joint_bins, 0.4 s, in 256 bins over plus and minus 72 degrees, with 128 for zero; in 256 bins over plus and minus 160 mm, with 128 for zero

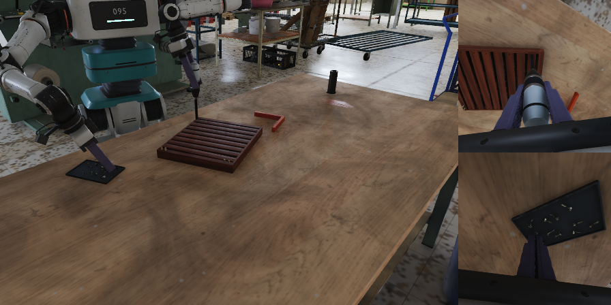R joints 63 34 -66 61 -89 79 105, 563 -192 29, -4 42 -90, -100 -9 0, 2. L joints 101 40 -97 130 -96 99 -41, 376 193 181, 21 26 -94, -77 64 1, 37. Torso joints 341. Base. Camera 1524 -322 559, -77 44 -47, 49 87 0

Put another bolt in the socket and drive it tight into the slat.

136 114 125 101 130 143 85 1 128 128 128 128 128 128 128 1 128 128 128 128
